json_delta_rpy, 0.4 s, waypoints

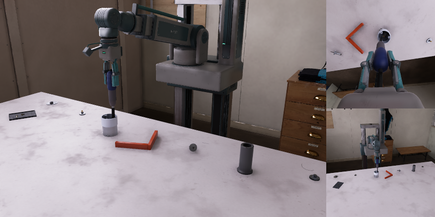R 555 -44 217, 2 2 -100, -16 -99 -2, 34. Base. Camera 1390 753 515, -78 -53 -34, -56 83 0

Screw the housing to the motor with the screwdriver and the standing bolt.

{"arm": {"position": {"x": -0.5, "y": -0.1, "z": -3.2}, "rotation": {"roll": 0.0, "pitch": 0.5, "yaw": 0.0}, "grip": 0.25}, "base": {"forward": 0.0, "left": 0.3, "turn_left": 0.0}}
